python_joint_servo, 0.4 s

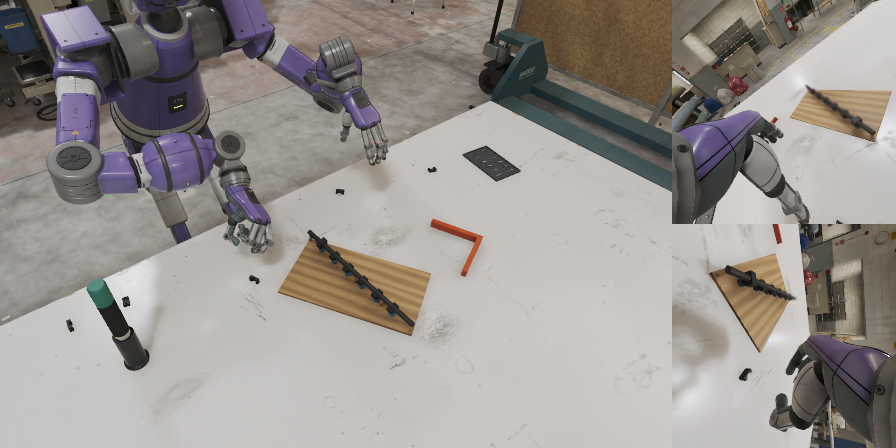R joints 105 28 -94 112 21 -96 46, 545 -93 852, 26 -60 -76, 91 42 -2, 19, tips 17 23 106, 17 71 108, 6 44 74, -10 41 66. L joints 62 40 -7 125 40 -107 28, 500 262 948, 0 0 -100, -100 0 0, 96, tips 15 12 123, 21 -106 124, 4 -106 125, -13 -107 122. Torso joints 368. Base. Camera 1214 -354 1596, -57 44 -69, 61 80 1
right.servo_j([1.829, 0.488, -1.648, 1.962, 0.373, -1.680, 0.805])
right.gripper.move(0.019)
right.move_thumb(0.017, 0.023, 0.106)
right.move_index(0.017, 0.071, 0.108)
right.move_middle(0.006, 0.044, 0.074)
right.move_ring(-0.010, 0.041, 0.066)
left.servo_j([1.083, 0.695, -0.121, 2.181, 0.704, -1.869, 0.480])
left.gripper.move(0.096)
left.move_thumb(0.015, 0.012, 0.123)
left.move_index(0.021, -0.106, 0.124)
left.move_middle(0.004, -0.106, 0.125)
left.move_ring(-0.013, -0.107, 0.122)
torso.move(0.368)
base.move(0.000, 0.000, 0.000)

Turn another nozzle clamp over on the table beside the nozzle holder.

right.servo_j([1.759, 0.332, -1.829, 1.721, 0.155, -1.717, 0.809])
right.move_thumb(0.017, 0.024, 0.106)
left.servo_j([1.079, 0.695, -0.120, 2.181, 0.703, -1.867, 0.480])
